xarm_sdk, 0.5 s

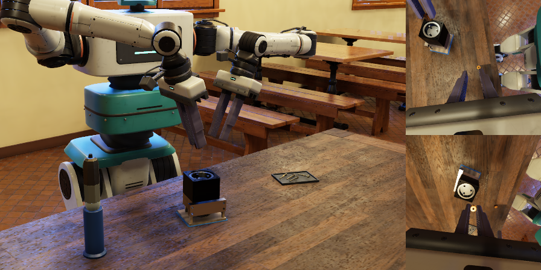R 447 -40 942, -4 34 -94, -100 -5 3, 16. L 330 107 906, 0 -41 -91, -99 -16 7, 31. Base. Camera 1440 -697 1311, -79 54 -29, 56 83 2
right.set_servo_cartesian([447.0, -39.6, 942.3, 178.4, 20.0, -87.9])
right.set_gripper_position(108)
left.set_servo_cartesian([330.1, 106.5, 906.3, 175.5, -23.6, -79.2])
left.set_gripper_position(207)
base.move(0.0, 0.0, 0.0)

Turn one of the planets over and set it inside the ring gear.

right.set_servo_cartesian([460.3, -45.2, 890.0, 179.9, 0.1, -85.3])
right.set_gripper_position(0)
left.set_servo_cartesian([307.1, 129.4, 852.7, 179.9, -0.3, -79.7])
